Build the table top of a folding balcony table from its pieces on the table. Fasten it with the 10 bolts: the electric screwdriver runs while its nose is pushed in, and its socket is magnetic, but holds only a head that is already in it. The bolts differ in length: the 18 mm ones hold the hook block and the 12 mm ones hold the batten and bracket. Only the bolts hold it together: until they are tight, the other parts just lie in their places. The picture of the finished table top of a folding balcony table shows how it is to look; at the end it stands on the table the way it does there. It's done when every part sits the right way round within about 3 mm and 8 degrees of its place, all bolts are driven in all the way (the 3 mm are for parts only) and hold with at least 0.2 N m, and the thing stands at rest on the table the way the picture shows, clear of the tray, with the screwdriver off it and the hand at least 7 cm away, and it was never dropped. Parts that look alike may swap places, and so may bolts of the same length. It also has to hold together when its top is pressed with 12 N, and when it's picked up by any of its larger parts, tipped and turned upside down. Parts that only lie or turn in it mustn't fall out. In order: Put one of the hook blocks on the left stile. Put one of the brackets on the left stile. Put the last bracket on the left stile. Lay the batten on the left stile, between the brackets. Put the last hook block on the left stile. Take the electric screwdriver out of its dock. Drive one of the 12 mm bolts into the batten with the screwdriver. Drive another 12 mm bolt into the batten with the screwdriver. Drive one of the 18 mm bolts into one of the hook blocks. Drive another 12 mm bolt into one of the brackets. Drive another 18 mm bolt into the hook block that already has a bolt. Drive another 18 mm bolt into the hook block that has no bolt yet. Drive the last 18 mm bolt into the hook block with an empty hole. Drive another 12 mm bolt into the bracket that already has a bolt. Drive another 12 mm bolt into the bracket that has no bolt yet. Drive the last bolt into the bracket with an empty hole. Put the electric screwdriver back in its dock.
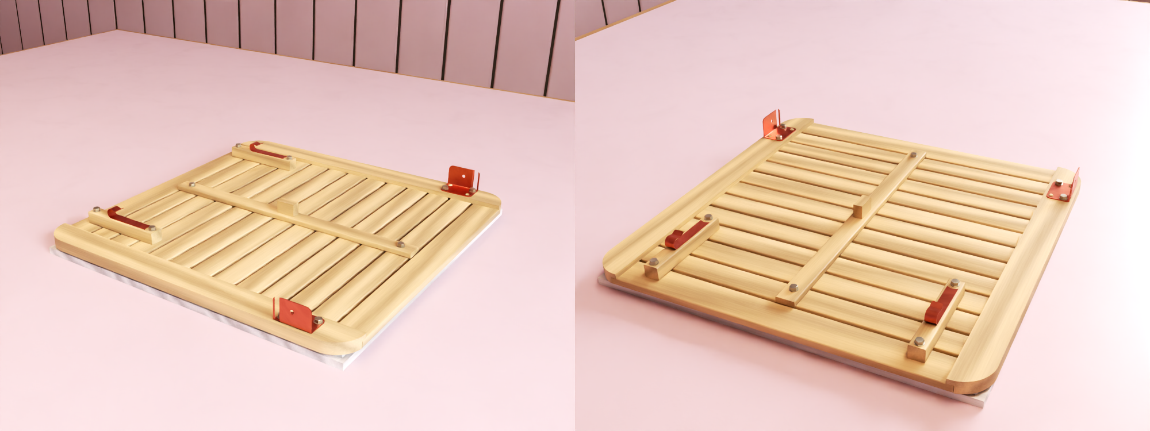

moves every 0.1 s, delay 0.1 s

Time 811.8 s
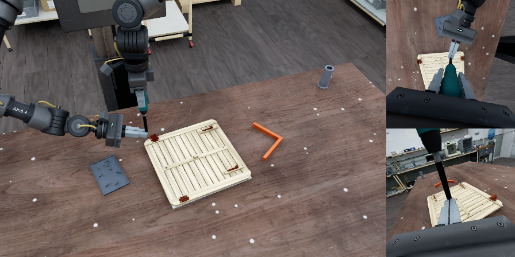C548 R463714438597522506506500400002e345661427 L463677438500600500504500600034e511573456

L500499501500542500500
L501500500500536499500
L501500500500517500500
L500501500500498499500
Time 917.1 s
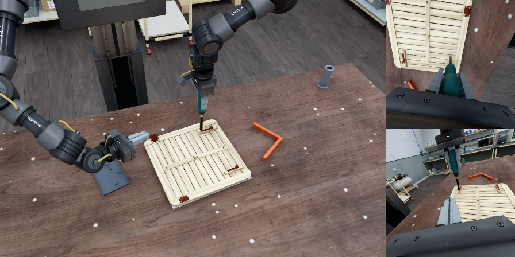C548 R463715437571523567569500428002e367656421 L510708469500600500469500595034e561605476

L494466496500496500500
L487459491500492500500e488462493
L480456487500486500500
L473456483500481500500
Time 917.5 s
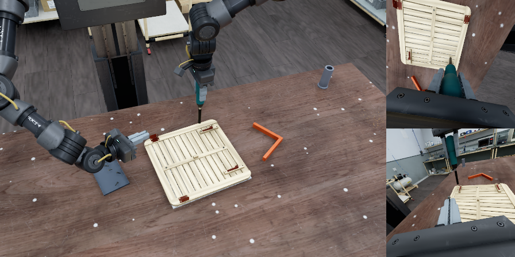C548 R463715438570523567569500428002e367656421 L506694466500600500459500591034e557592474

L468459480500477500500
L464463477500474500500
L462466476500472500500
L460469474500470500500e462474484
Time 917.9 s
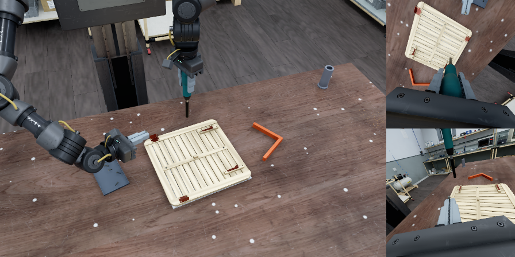C548 R463715437571523567569500428002e367656421 L493679458500600500432500573034e545580468

L458471473500469500500
L457474472500468500500
L457478473500469500500
L460484475500470500500
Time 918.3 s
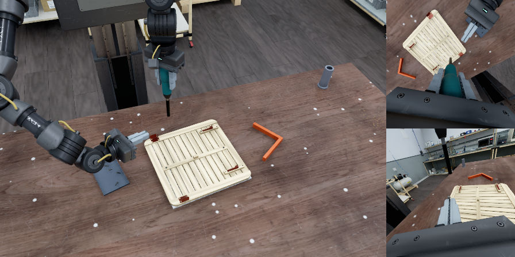C548 R463715437571523567569500428002e367656421 L477669447500600501408500539034e530573462

L465489477499474500500
L471495481499478500500e471500490
L477501485499483500500
L485507490500488500500
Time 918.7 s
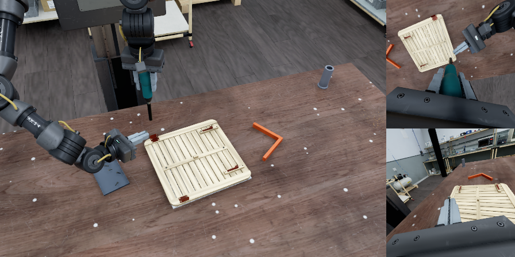C548 R463715437571523567569500428002e367656421 L466667440500600501401500512034e521573459

L492510494500494500500
L497510498
L500508500
hold
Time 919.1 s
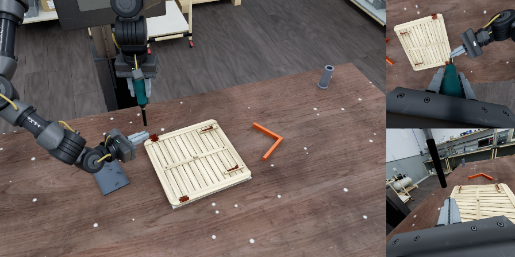C548 R463715437571523567569500428002e367656421 L463671438500600501400500504034e516576456

hold
hold
hold
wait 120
L499502499
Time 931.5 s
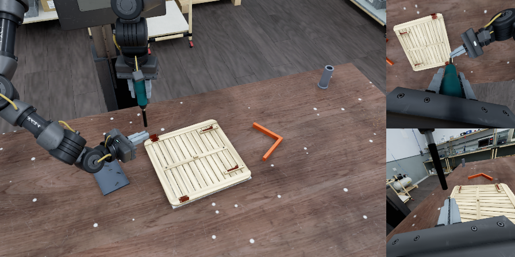C548 R463715437571523567569500428002e367656421 L463671438500600501400500504034e516577456

L499505496
L500507496
L500507497
L500506500
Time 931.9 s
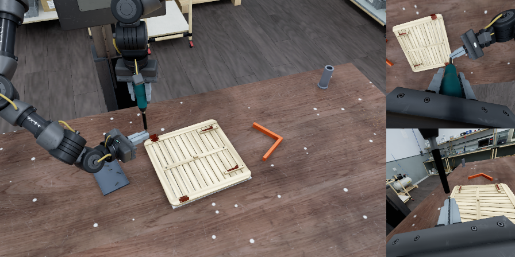C548 R463715437571523567569500428002e367656421 L463673437500600501400500504034e515578455

R500499500 L499506501
L500504502
L500503501
L500501500500505501500
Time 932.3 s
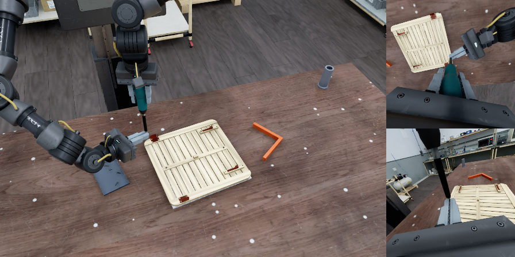C548 R463714437571523567569500428002e367656421 L463676437500600501400500504034e515580454

L500500500500513501500
L500500500500524500500e497494501
L500500501500532500500
R500499501 L500500501500539500500
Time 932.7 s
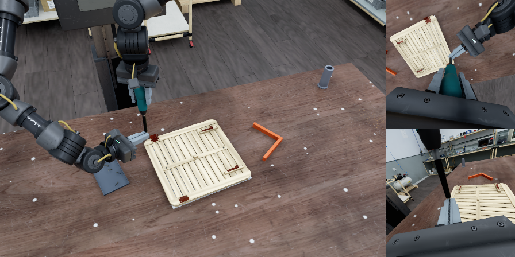C548 R463715437571524567569500427002e367656421 L463676437500600501405499531034e514579455

L500500501500543500500
L500500501500545500500
L500500500500546501500e494490502
L499500501500546501500
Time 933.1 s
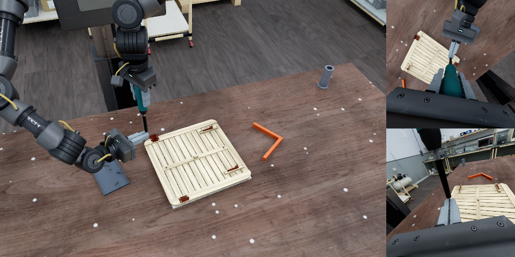C548 R463715437571524567569500427002e367656421 L463676437500600501438499579034e513576455

L499500501500546500500
L499500501500546500500
L500500500501546501500
L500500500501545501500
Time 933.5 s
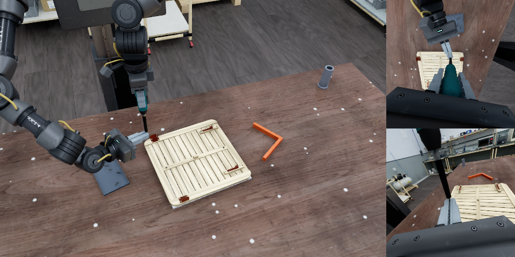C548 R463715437571524567569500427002e367656421 L463677437500600501487499599034e511573456

L500500501500543500500
L500500501500542500500e492490502
L500500501500541500500
L499500501
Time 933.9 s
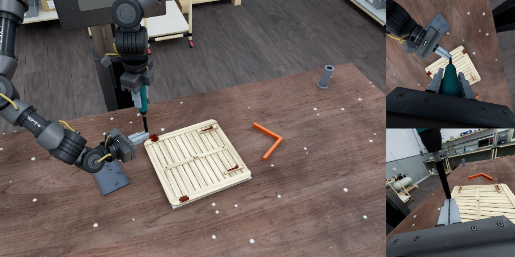C548 R463714437571524567569500428002e368655421 L463677437500600501550499587034e508570456

L500501500500504500500
L500501500500491500500
L500500500500489500500
L500499500500493500500
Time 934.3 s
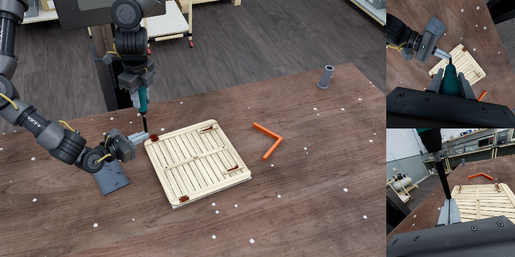C548 R463715437571524567569500427002e368656421 L463677437500600501550499586034e508570456

L500497501
hold
hold
hold
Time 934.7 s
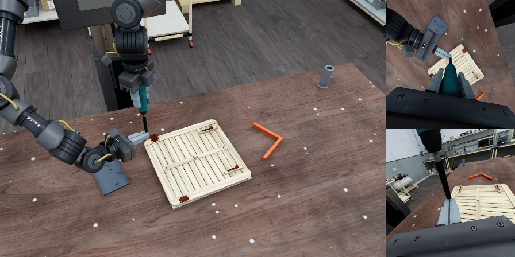C548 R463714437571523567569500428002e368655421 L463677437500600501546499589034e508570456

hold
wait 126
R500500500500500500514
R500500500500500500508
hold
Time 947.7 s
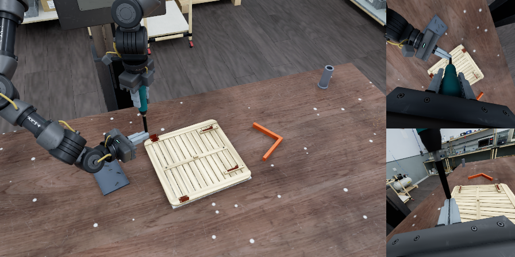C548 R463714437571523567569500428002e368656421 L463677437500600501546499589034e508570456

hold
R499500500
R494500496
R488500491500500501500
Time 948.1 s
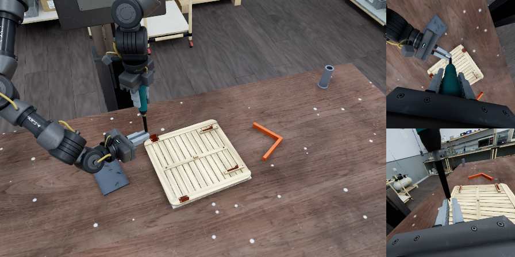C548 R463715437570523567569500428009e368656421 L463677437500600501546499589034e508570456

R482500486499500502500
R477502483499500506500
R473505484499499514500
R472508488498499523500
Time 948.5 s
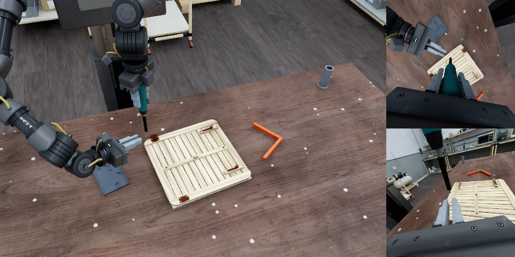C548 R454716431568530567569505428009e364651418 L463677437500600501546499589034e508570456

R474510493497500530500
R475511497496502533500
R476512499495503535500
R477512500493504535500 L500498501
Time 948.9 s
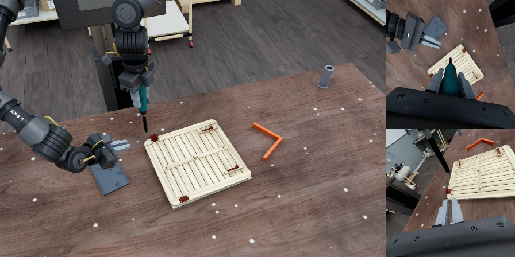C548 R445720429551558564560529425009e363641414 L463677437500600501546499589034e508570456

R478512501492506534500 L500496502500498500500
R480512501490507533500 L500496505500495500500
R480513502489508533500 L501501510500490500500
R480513502488509532500 L501508516499485500500
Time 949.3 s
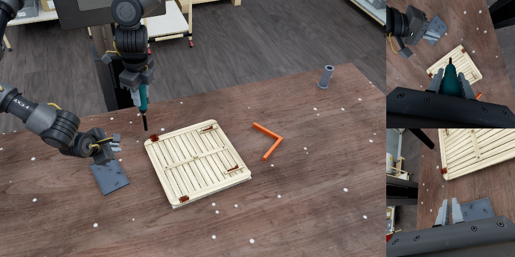C548 R436725429525582552537541417009e369634411 L463676439500600501541499591034e509570457

R480514503486510531500 L501516521499479500500
R480515503484511530500 L500523525500475500500
R481516503483511529500 L500530527500472500500
R481517503482512528500e543501505 L501536527500471500500e500530491
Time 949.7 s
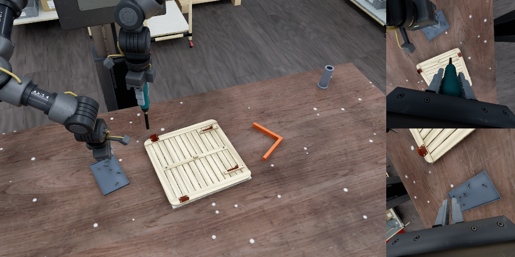C548 R430730430499594535512535407009e376633411 L463683446500600501515499599034e511574455

R483519502480512526500 L501538524500474500500
R484522502480511523500e548509514 L501539521500479500500
R487524502483509519500 L500536515500486500500
R490526502487507514500 L500533510500492500500
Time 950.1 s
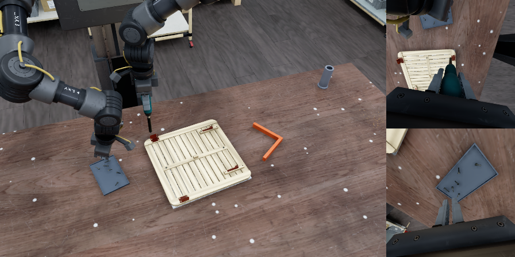C548 R422738431469594512487508401009e397636416 L463700455500600501482499598034e510590451

R494525502492504508500 L500526505
R498520501496501503500 L500518502
R500514500 L500511501500500500500
R500509501 L500506500
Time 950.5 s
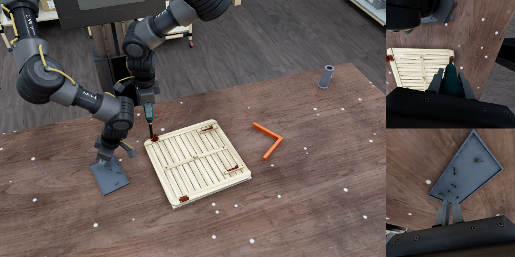C548 R421747431463593506484500401009e403642420 L463708457500600501479499598034e509598450

L500502500
R500502501
hold
R500500500
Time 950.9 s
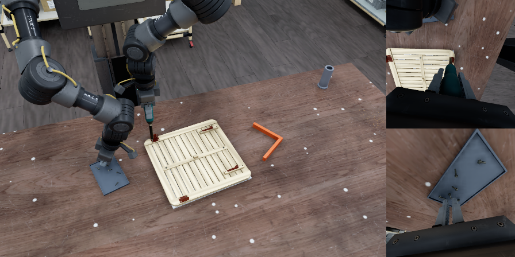C548 R421748431463593506484500401009e403643421 L463709457500600501479499598034e509599450

hold
hold
hold
hold
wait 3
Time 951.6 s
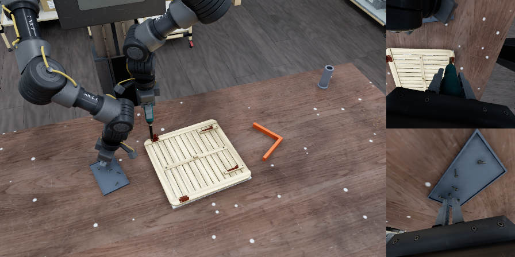C548 R421748431463593506484500401009e403643421 L463709457500600501479499598034e509599450

hold
hold
hold
hold
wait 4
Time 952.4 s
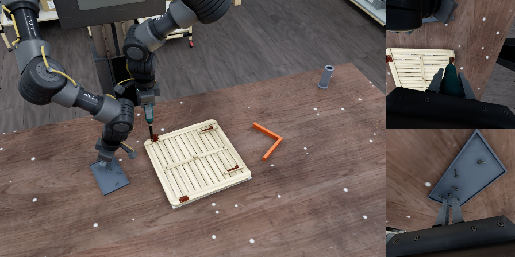C548 R421748431463593506484500401009e403643421 L463709457500600501479499598034e509599450

hold
hold
hold
hold
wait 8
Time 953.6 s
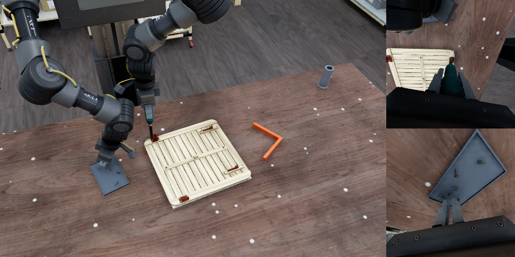C548 R421748431463593506484500401009e403643421 L463709457500600501479499598034e509599450

hold
hold
hold
hold
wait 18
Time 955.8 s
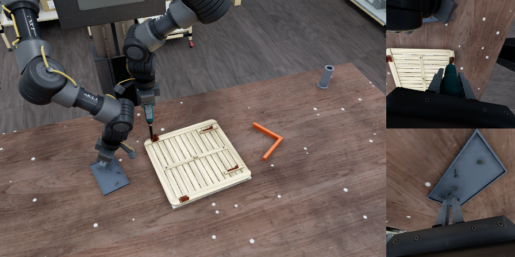C548 R421748431463593506484500401009e403643421 L463709457500600501479499598034e509599450

hold
hold
hold
hold
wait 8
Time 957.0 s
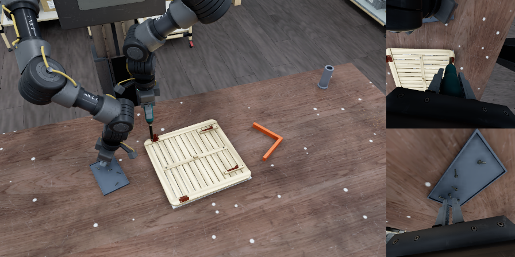C548 R421748431463593506484500401009e403643421 L463709457500600501479499598034e509599450

hold
hold
hold
hold
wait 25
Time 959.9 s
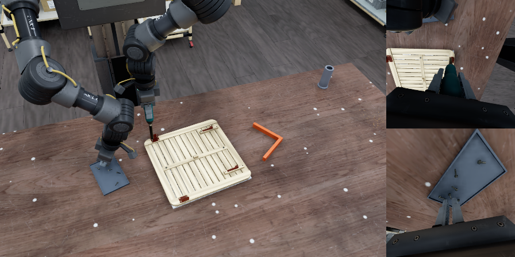C548 R421748431463593506484500401009e403643421 L463709457500600501479499598034e509599450

hold
hold
hold
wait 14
R500501500
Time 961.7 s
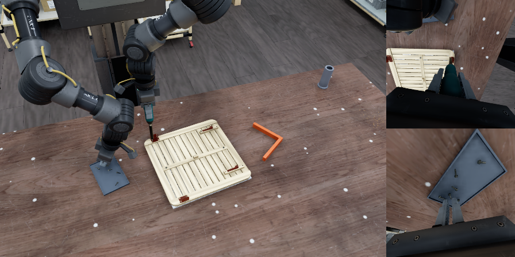C548 R421748431463593506484500401009e403643421 L463709457500600501479499598034e509599450

R500503499500499500500 L500500500
R499505499 L500502500
R499506499 L500504500
R499506500 L499505500
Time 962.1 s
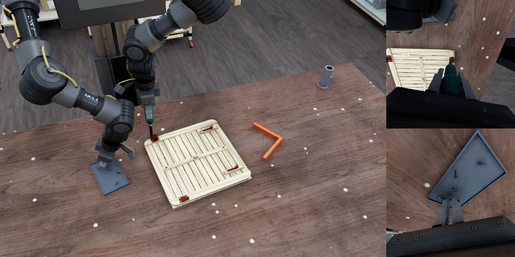C548 R421749431463593506485500401009e403644421 L463709457500600501479499598034e509599450

R500504500 L499505501
R500502500500500500503 L499504501
R500501500500500500503 L500503501
R500500501500500500497 L500503500e503507500
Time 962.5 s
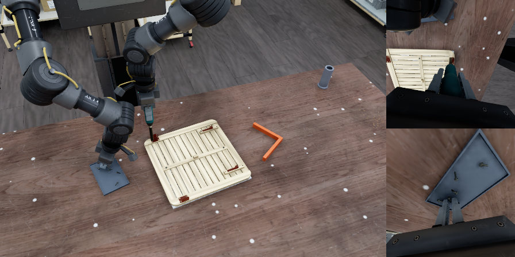C548 R421751431463593506485500401011e403645422 L463712457500600501479499598034e509601450

hold
hold
R501501499
R501500498500500498500
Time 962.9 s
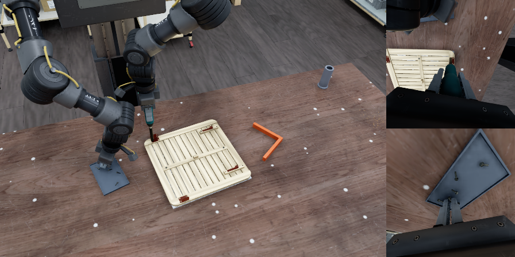C548 R421751431463593506485500401006e404644423 L463712457500600501479500598034e509603450

R501500497499500493500
R501501498498500488500
R501501498497500484500
R502501499497500482500
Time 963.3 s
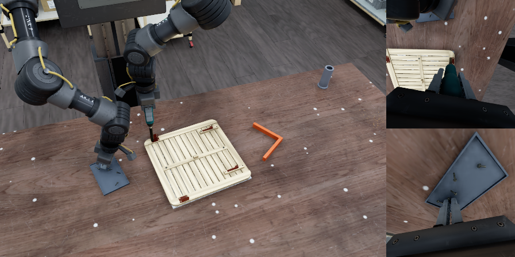C548 R421751430470595505485500401006e398643420 L463712457500600501479499598034e510603450

R502501499498500482500
R501502500498500485504
R500502500499500491500
hold
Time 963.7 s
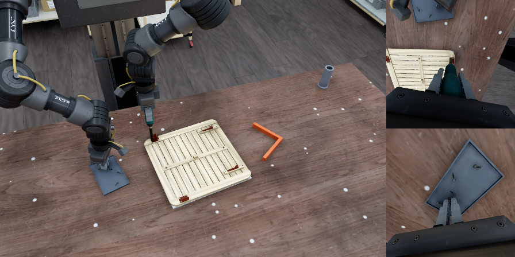C548 R422751430492600501485500401006e383642416 L463712457500600501479500598034e509603450

R499500501
R498500501
hold
hold
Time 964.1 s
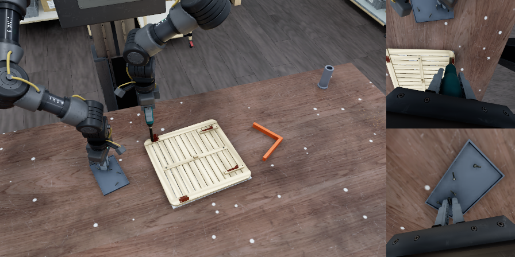C548 R422752430495600501485500401010e380642415 L463712457500600501479499598034e509603450

R499500500500500500497
hold
R500500500500500500497
R500501500500500500497
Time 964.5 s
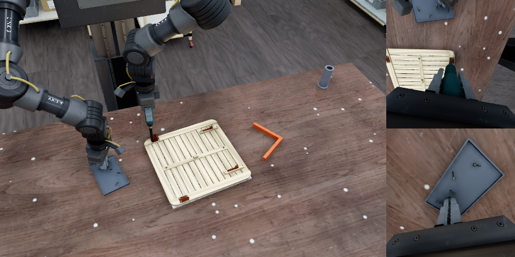C548 R421752430495600501485500401003e380642415 L463712457500600501479500598034e509603450

hold
hold
hold
hold
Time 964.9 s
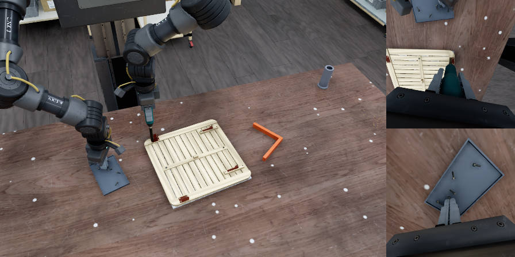C548 R421752430495600501485500401001e380642415 L463712457500600500479500598034e509603450

hold
R500501500500500500504
L500500500
hold
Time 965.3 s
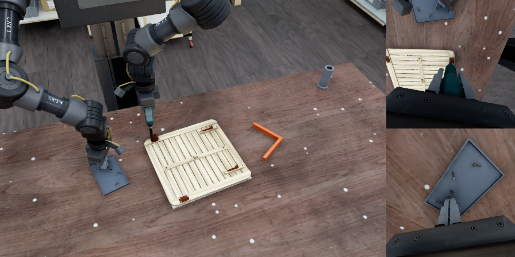C548 R421752430495600501485500401002e379642415 L463712457500600500479500598034e509603450

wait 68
R500498500
R501493500 L500502500
R502485500501500499500 L500503500
R504477501502498496500 L500504500
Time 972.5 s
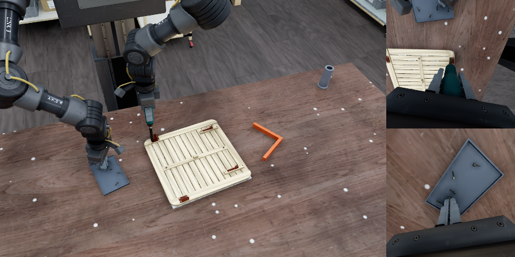C548 R421751430495600501485500401002e379642415 L463712457500600501479499598034e510603450

R508471502504496490500 L500504500
R515469505507493483500 L500504500
R522470506510491476500 L500504500
R526474506510489471500
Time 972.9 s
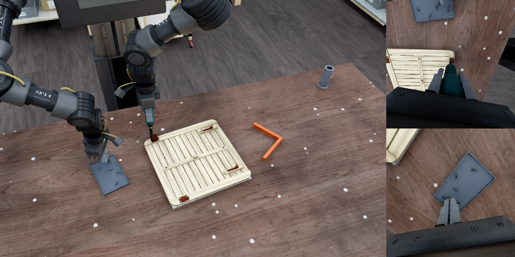C548 R426739431510599507492508401002e367635412 L463713457500600501479499598034e510604450

R529476506509488468500 L500504500
R529479506508489467500
R530480505507490466500
R529481505506491466500
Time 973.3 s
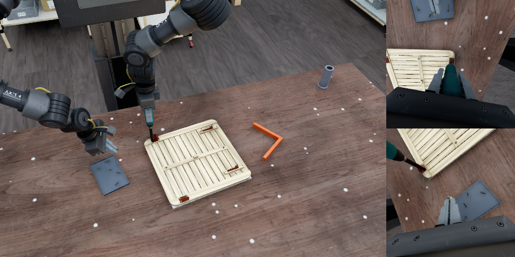C548 R435731433541589521510518402002e354636414 L463713457500600501479499598034e509604450

R529482505505491466500
R530482505504492465500
R532482505503493465500 L500504500
R532482505502495466500
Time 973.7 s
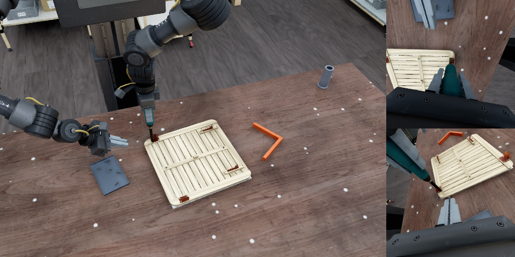C548 R446724435572561533530516406002e345644419 L463713457500600501479500598034e509604450

R531483505502496469500
R528485505501498473500
R524487504501499480500
R520490504500500488500 L501504500
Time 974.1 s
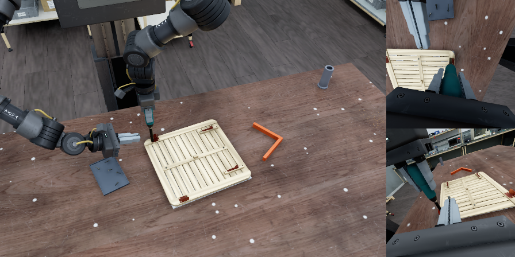C548 R458717437588527539539504408002e348656425 L463713457500600501479499598034e509604450

R515493502500500494500
hold
L500503500
R500500500
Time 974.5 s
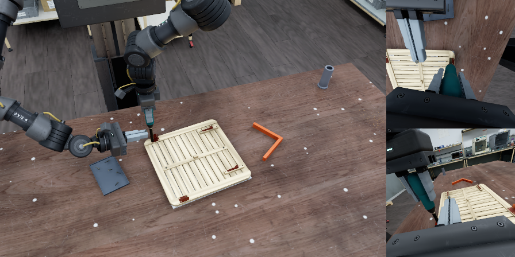C548 R463714438590517539540499408002e351660427 L463714457500600501479499598034e510605450

hold
hold
hold
hold
